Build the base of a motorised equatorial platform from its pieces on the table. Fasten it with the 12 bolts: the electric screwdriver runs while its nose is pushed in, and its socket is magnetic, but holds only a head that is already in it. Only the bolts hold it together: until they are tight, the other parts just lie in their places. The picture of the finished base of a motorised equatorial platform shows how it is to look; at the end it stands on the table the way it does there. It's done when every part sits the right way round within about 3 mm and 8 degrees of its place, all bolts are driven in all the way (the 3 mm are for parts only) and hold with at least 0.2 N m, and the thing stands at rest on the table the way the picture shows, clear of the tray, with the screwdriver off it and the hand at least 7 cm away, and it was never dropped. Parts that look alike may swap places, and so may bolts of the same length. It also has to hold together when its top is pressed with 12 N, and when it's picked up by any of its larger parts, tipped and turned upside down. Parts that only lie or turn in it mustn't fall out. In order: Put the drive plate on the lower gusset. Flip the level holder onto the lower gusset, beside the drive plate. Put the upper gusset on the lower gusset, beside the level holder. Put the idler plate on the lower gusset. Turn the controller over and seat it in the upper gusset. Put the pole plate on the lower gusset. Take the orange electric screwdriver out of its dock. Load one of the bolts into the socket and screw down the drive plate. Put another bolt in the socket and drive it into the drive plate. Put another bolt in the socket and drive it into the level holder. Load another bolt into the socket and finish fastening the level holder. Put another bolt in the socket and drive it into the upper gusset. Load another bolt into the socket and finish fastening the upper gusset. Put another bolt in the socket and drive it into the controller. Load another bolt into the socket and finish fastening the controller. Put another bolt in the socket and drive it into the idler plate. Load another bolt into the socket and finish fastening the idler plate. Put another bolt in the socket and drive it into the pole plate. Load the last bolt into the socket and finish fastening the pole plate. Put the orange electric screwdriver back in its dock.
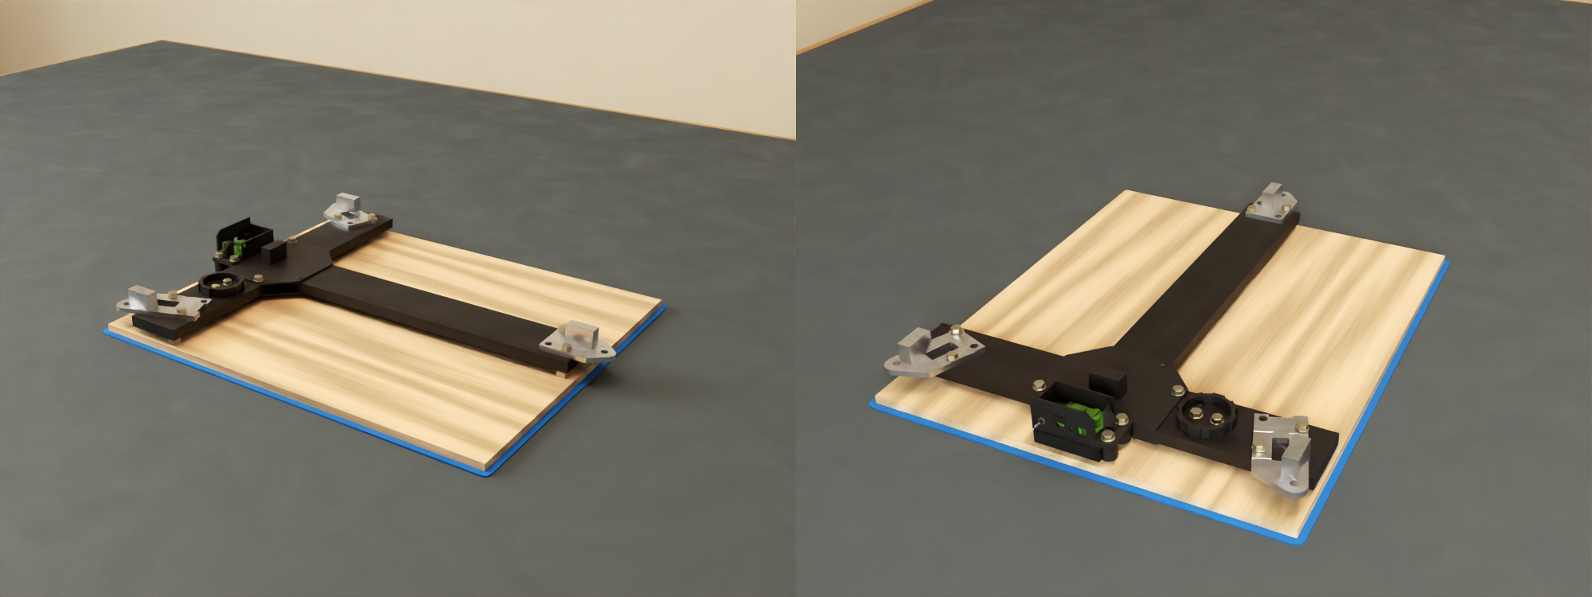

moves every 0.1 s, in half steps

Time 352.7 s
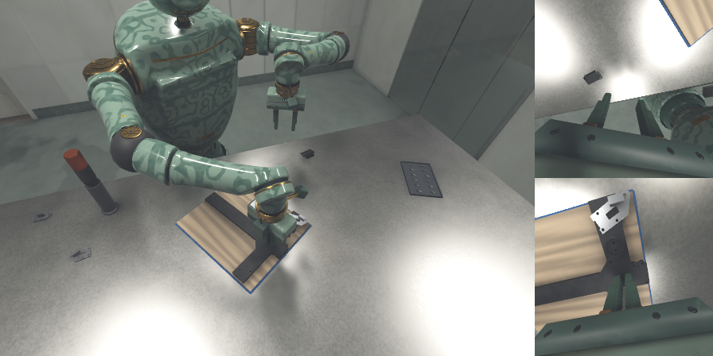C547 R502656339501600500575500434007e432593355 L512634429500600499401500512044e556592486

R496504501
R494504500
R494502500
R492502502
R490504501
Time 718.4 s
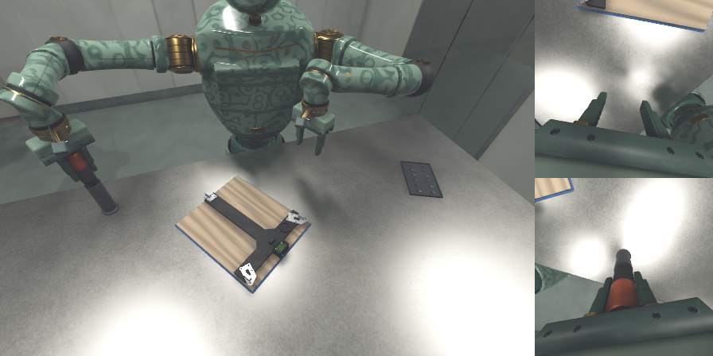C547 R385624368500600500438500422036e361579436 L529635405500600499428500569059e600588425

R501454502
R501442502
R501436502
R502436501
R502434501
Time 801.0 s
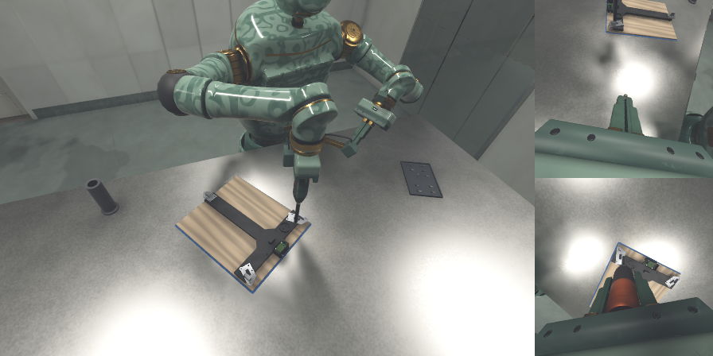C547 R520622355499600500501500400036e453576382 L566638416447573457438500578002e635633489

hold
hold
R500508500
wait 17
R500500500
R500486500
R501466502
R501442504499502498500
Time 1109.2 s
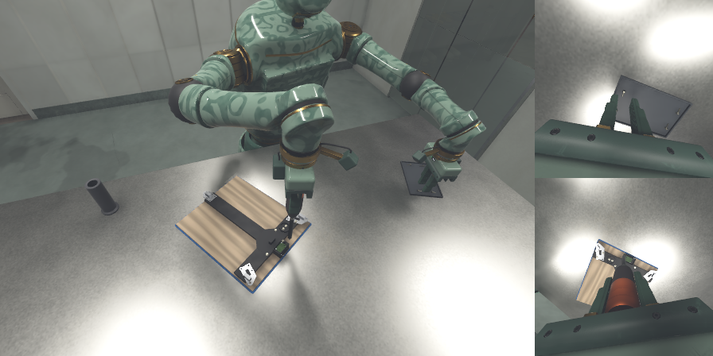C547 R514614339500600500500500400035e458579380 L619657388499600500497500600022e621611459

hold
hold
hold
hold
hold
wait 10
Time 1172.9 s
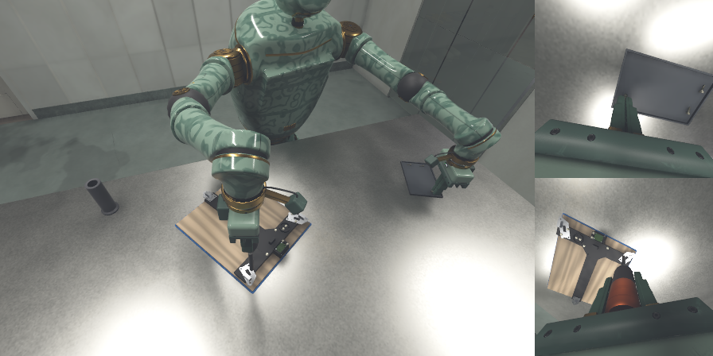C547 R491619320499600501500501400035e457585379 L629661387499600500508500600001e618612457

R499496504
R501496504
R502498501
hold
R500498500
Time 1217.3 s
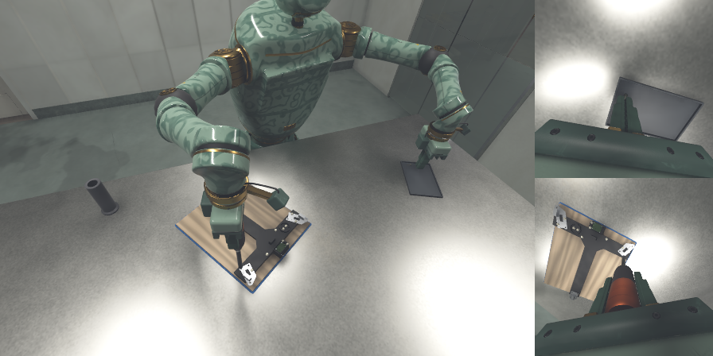C547 R485619322499600500500500400035e449585380 L628661412501600500495500400002e642602484

R504496501
R500496508
R497496505
R498498499
hold
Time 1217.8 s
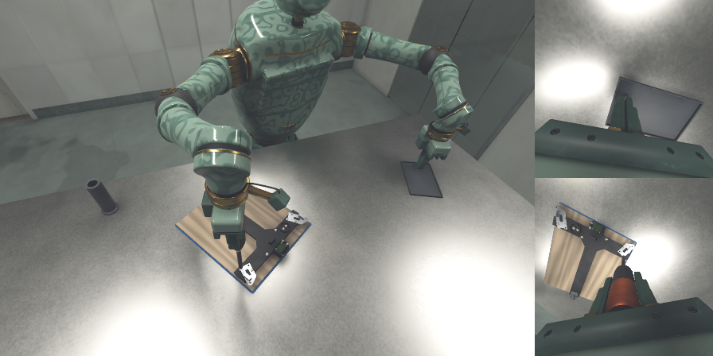C547 R485620322499600500500500400035e449585380 L628661412500600500495500400002e642602484

hold
hold
hold
hold
hold
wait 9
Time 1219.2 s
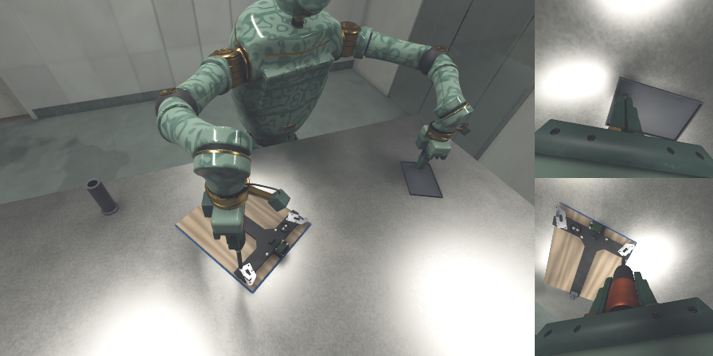C547 R485620322499600500500500400035e449585380 L628661412501600500495500400002e642602484

hold
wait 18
L499496502
R501500502 L499482502
R501502502 L494468502498506501500
R499504502 L484460502495520503500
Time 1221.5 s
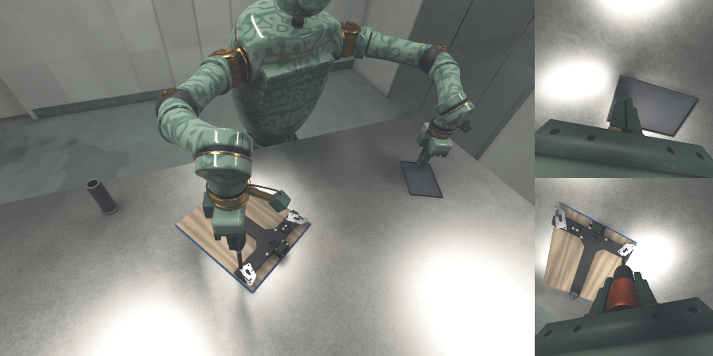C547 R485620322499600500500500400035e449586380 L627658412500600500493500400002e642600485

R499506502 L473458501491532505500
R499508502 L461468502488546507500
R498510501 L451476503484558510500e507520517
L447480502482562511500
R498506501 L446482500482562509500
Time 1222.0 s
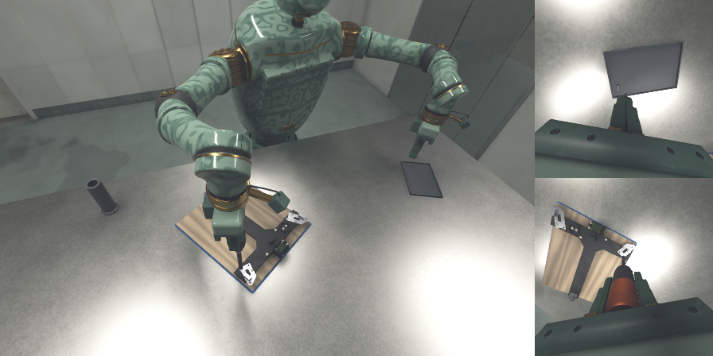C547 R485621322499600499500499400035e449587380 L616649413490599488450485415002e644602489

L444480500481562507500
R498508501 L445480502479562508500
L445482502477560506500
L445482502474560505500
L445482502473560501500
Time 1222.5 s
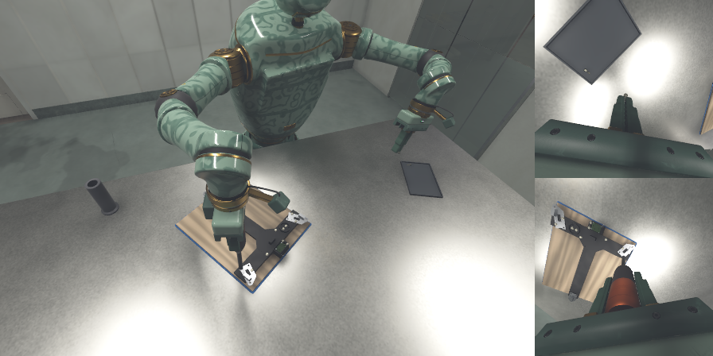C547 R485621322499600499500499400035e449587380 L600644413475594478413468463002e644608491

L444486500471558500500
L442490501469558500500
L445494502467556499500
R500508500 L445494502464554495500
L442492501461552494500e487544499
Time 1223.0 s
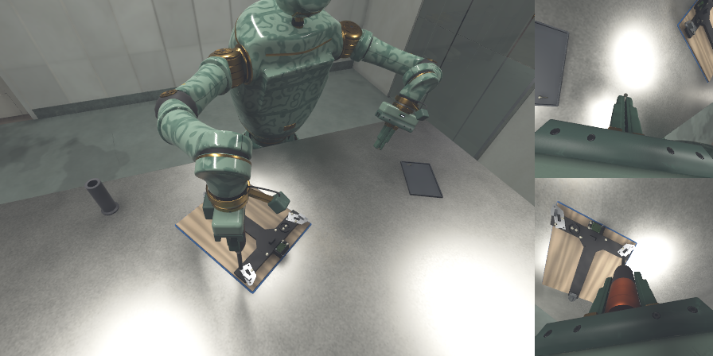C547 R485621322499600500500500400035e449587380 L584641414462586467408468524002e642617491

L440492502461552492500
L441492503461552492500
R498506501 L445494502461550492500
L449496503463544493500
L462496504474534495500
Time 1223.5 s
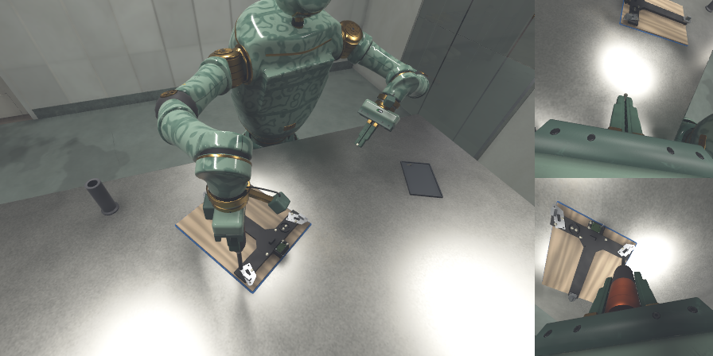C547 R485622322499600500500500400035e449587380 L568640416450575458430493571002e638628490

L476496502482522496500
R498508501 L488498501491510498500
hold
hold
hold
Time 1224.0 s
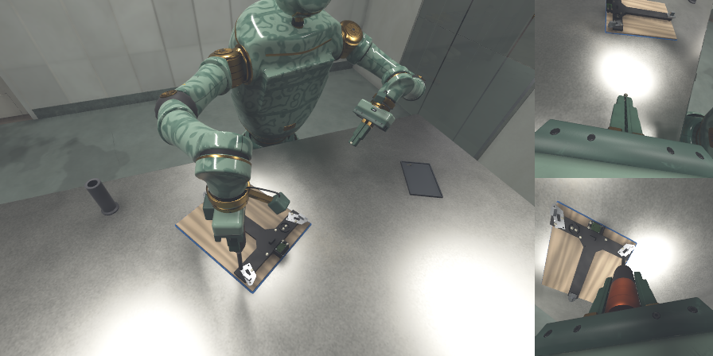C547 R485622322499600500500500400035e449587380 L565639416447573457438501578002e637630490

hold
hold
hold
hold
hold
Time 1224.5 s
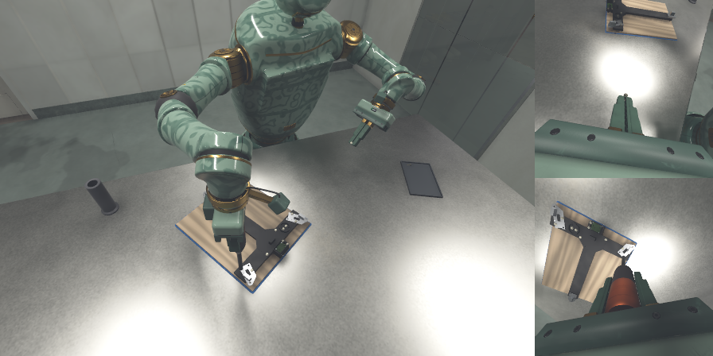C547 R485622322499600500500500400035e449587380 L565639416447573457438500578002e637630490

R498508501
hold
hold
hold
hold
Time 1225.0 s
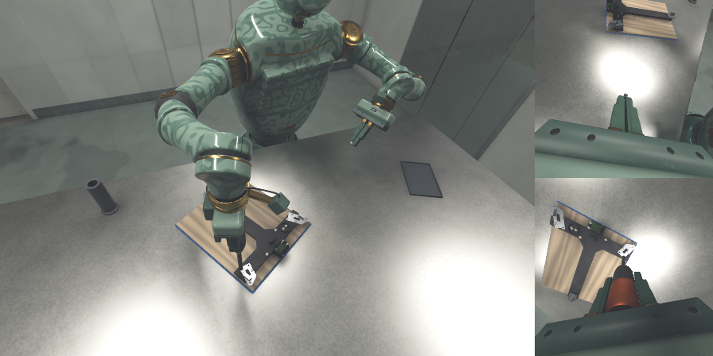C547 R485622322499600500500500400035e449587380 L565639416447573457438500578002e637630490

hold
hold
hold
hold
hold
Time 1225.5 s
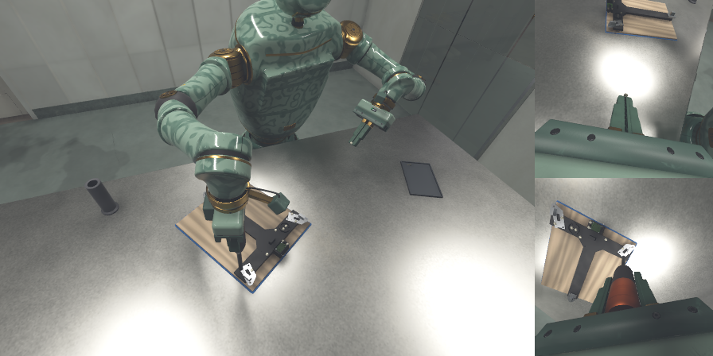C547 R485622322499600499501499400035e449587380 L565639416447573457438500578002e637630490

hold
R498508501
hold
hold
hold
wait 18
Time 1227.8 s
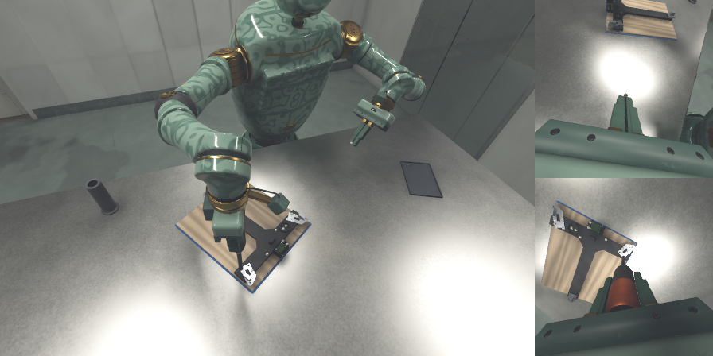C547 R485622322499600500500500400035e449587380 L565639416447573457438500578002e637630490

R498496501
R499482498
R500464500
R502440506
R510438520498502499500
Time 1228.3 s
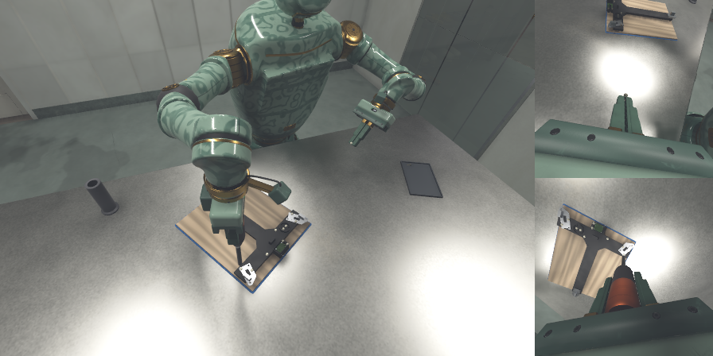C547 R485613322499600500500500400035e451583380 L565639416447573457438500578002e637630490

R525450533501506498500
R540466547503510497500
R553478565503514497500 L501500502
R556484576505516497500
R557484580507514494500
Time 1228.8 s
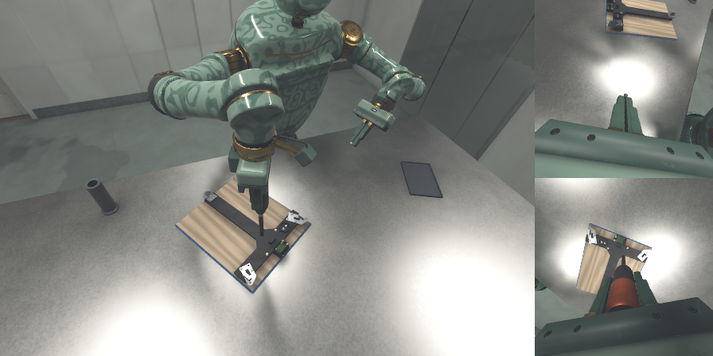C547 R498606338502600502489502401035e448577383 L565639416447573457438500578002e637630490

R558482576507514494500
R559482573507514494500
R559482573508512492500
R560482575510512489500
R558488578511512489500
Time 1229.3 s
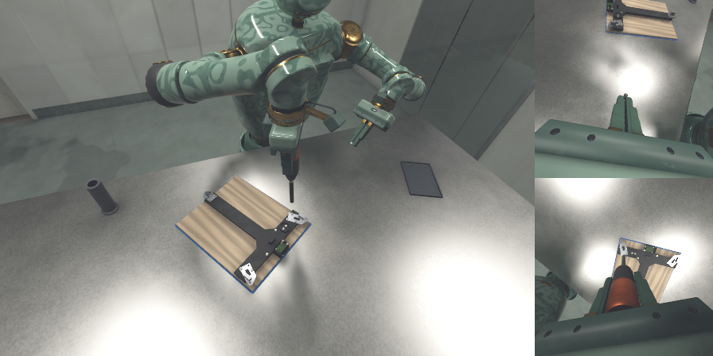C547 R514602358510599507477509403035e447572384 L565639416447573457438500578002e637630490

R560494577513512488500
R562498578515510486500
R561504579517508485500
R560506577518508483500
R562506577520508480500
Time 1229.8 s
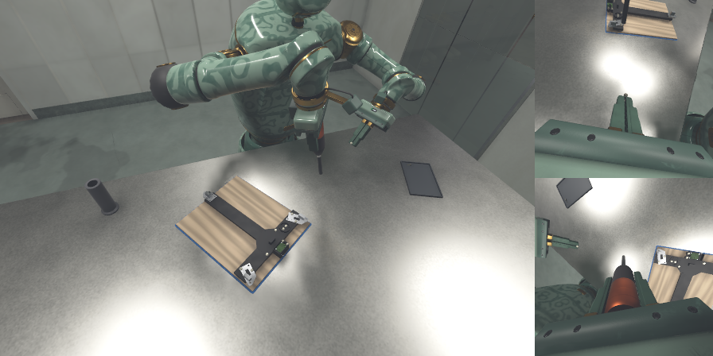C547 R531604379524595520471527408035e450573383 L565639416447573457438500578002e637630490

R562504578520508480500
R564502576520508480500
R563500572521506480500
R557500567520506480500
R546500554514504484500
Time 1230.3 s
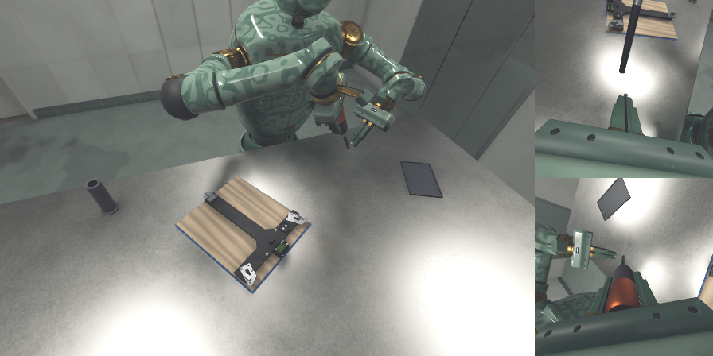C547 R548605398541585534472547416035e454578381 L565639416447573457438500578002e637630490

R531500537510502489500
R516500521507502494500
hold
hold
R499496502
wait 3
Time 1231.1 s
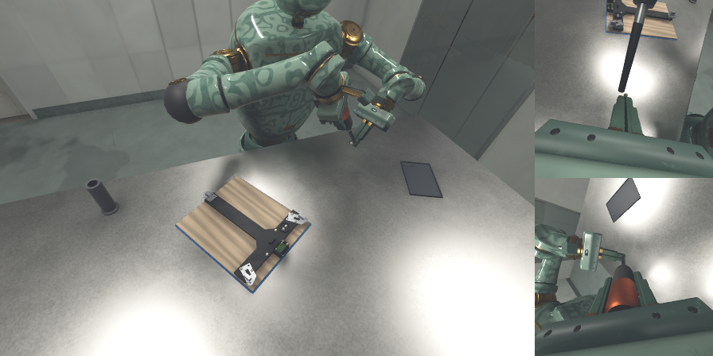C547 R551605401545582536473551419035e456580380 L565639416447573457438500578002e637630490

R501498502501500498500
hold
R498498501500500500500
hold
R499496502
hold
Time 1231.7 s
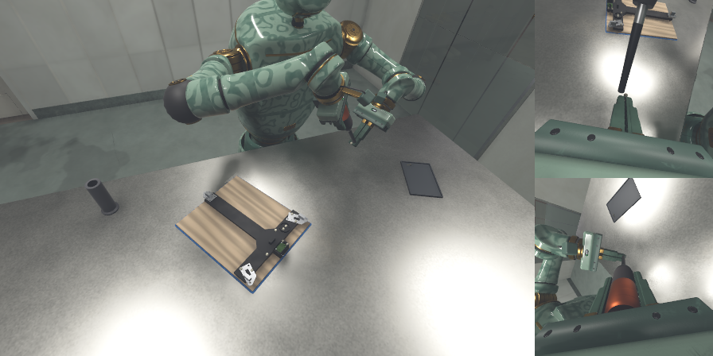C547 R551605401545581537473552419035e456580380 L565639416447573457438500578002e637630490

hold
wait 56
B500500498
B500500490
B500499478
B500499465
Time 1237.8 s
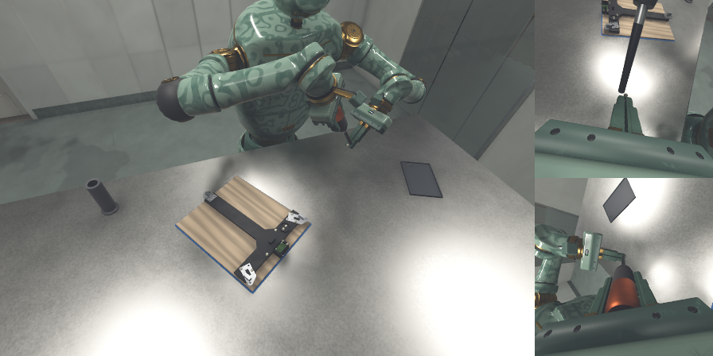C547 R545605399547581534469551420035e451580382 L560639413444573460441500581002e636630486

B500499453
B500498444
B500498436
B500498430
B500497428
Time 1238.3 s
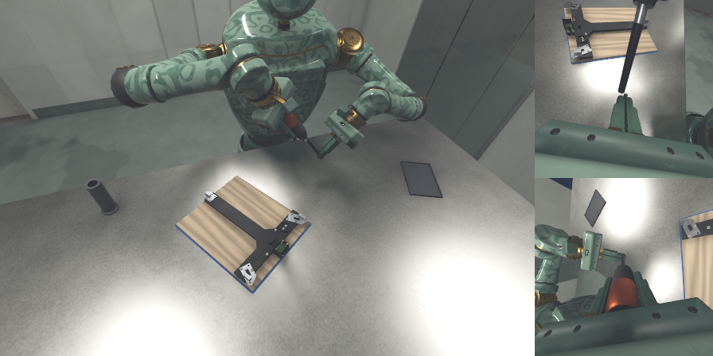C547 R515605391554581522451552430035e421580396 L533639402437573474462500593002e625630456

B500497426
B500498428
B500498433
B500498440
B500498449
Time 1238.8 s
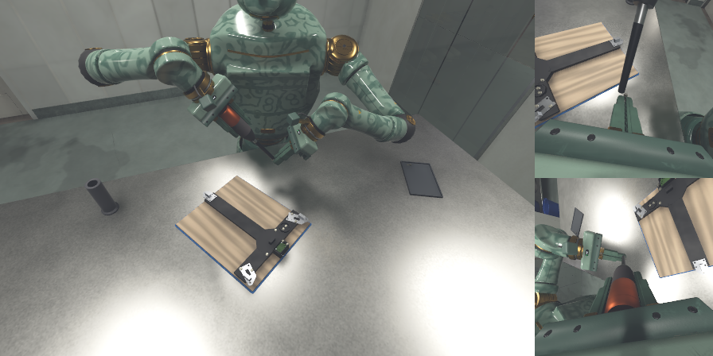C547 R482605391558581508435552444035e392580420 L502639397432573491487500599002e604630425

B500499460
B500499472
B500499484
hold
hold
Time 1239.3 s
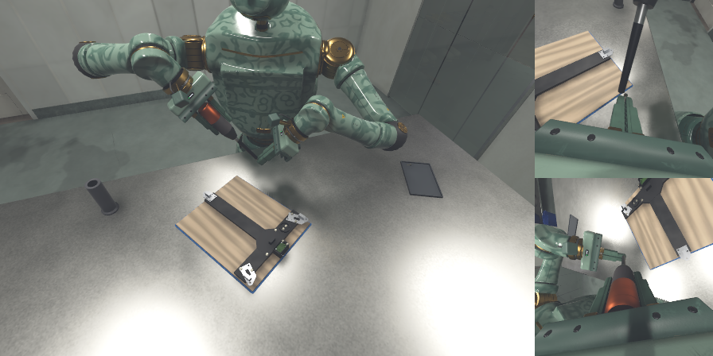C547 R472605393558581504431552449035e383580431 L493639397432573496494500600002e594630416

hold
hold
hold
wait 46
R499498504
R496500507
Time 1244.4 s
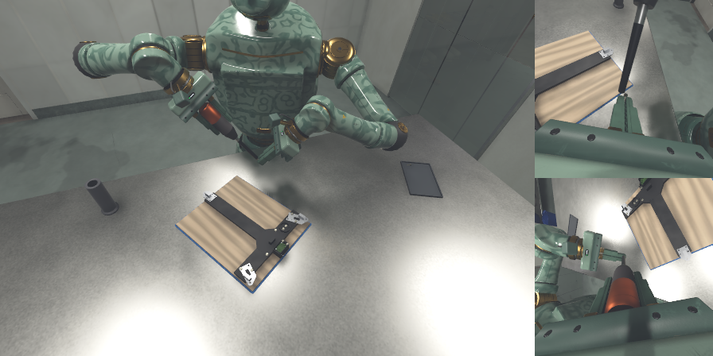C547 R473605393558581504431552449035e383580431 L493639397432573496494500600002e594630416

R494502510
R496502509
R500504506
R503504505 L501498502
R505504503
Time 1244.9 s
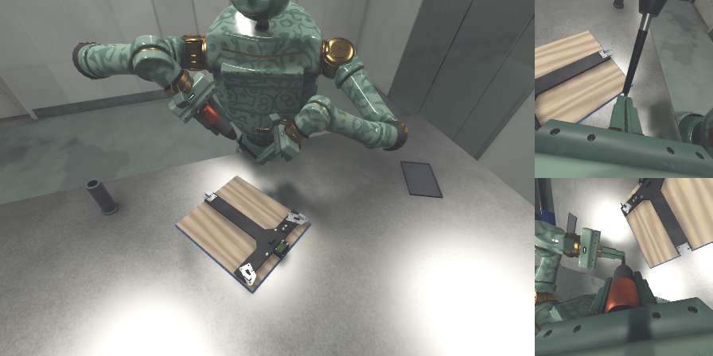C547 R472607395558581504431552449035e381581432 L493639397432573496494500600002e594630416

R503502503
R503500503
R503498503
R504496501
R503498497
